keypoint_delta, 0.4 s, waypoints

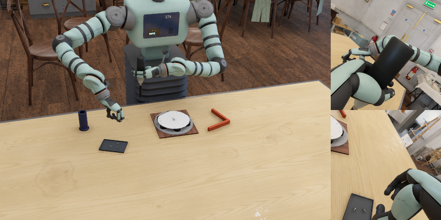R -200 923 1371, 0 100 1, 82 0 -57, 13, tips 14 19 91, 15 53 92, 5 37 62. L -129 791 1589, -90 16 40, 40 -4 92, 0, tips 13 -36 103, 20 -50 103, 5 -42 103. Base. Camera 1050, 1 53 85, 100 -2 0

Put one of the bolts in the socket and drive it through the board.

R480560491505500493495500503t501504498i501494498m500500500 L499499500501502501501501501t501489496i499504498m500504498 B500500500
